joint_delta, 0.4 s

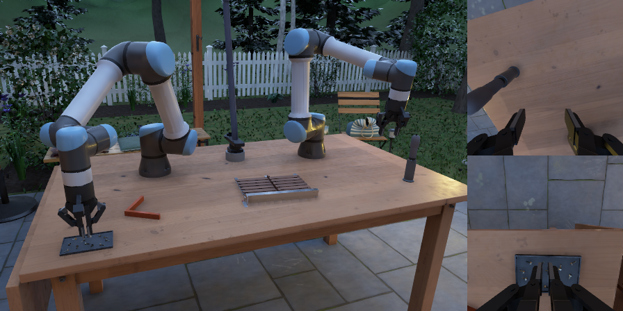R joints -36 30 93 123 90 -36, 659 -685 80, 1 0 -100, 0 -100 0, 8. L joints -29 -3 109 98 96 -42, 480 530 231, -17 4 -98, -23 -97 0, 60. Camera 1639 -570 612, -90 31 -32, 32 95 1

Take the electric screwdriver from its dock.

R500500500500500500501 L403520451531459387500
